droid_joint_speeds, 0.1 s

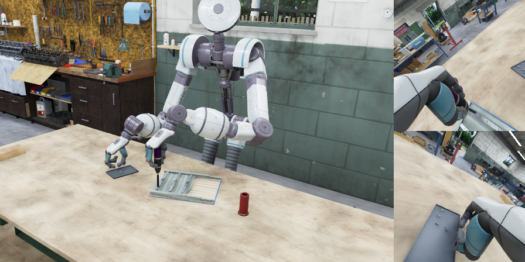R joints 29 14 -14 99 -8 -81 41, 704 -242 776, 0 0 -100, 89 -46 0, 0, tips 24 44 133, 27 73 136, 9 54 93. L joints 56 28 -43 98 29 -79 31, 760 94 915, -3 2 -100, -98 20 4, 23, tips 22 -30 153, 34 -72 154, 8 -74 153. Torso joints 526. Base. Camera 1921 1086 1608, -79 -52 -33, -56 83 3

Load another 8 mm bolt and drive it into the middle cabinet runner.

[-0.01, 0.01, 0.01, 0.02, 0.01, 0.00, 0.00, 1.00, 0.000, 0.000, 0.000, 0.000, 0.000, 0.000, 0.000, 0.000, 0.000, 0.03, 0.00, 0.01, 0.07, 0.01, -0.09, 0.02, 0.93, 0.012, 0.005, 0.005, 0.000, 0.000, 0.000, 0.008, -0.011, 0.008, 0.001, 0.000, 0.000, 0.00]
